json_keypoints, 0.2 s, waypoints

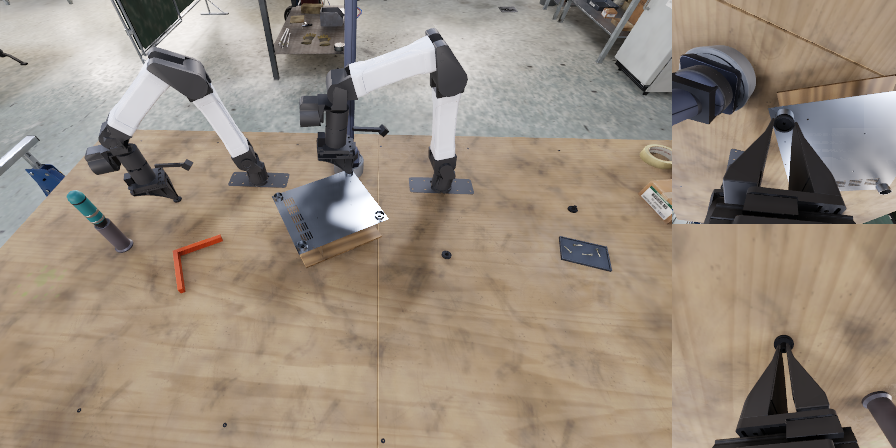R 166 -545 20, 0 0 -100, 92 40 0, 7. L 107 8 107, 1 -8 -100, 99 15 0, 26. Camera 806 51 719, -62 -8 -78, -8 100 -4
{"right": {"points": [166.2, -545.6, 140.5, 153.2, -550.7, 20.5, 178.3, -539.8, 20.4]}, "left": {"points": [105.3, 17.6, 226.3, 129.4, 11.2, 106.7, 84.4, 4.2, 106.7]}}

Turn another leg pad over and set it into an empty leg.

{"right": {"points": [166.3, -545.6, 140.6, 156.7, -549.2, 20.6, 175.1, -541.2, 20.5]}, "left": {"points": [105.3, 17.5, 224.9, 136.8, 12.2, 105.3, 77.0, 2.9, 105.3]}}
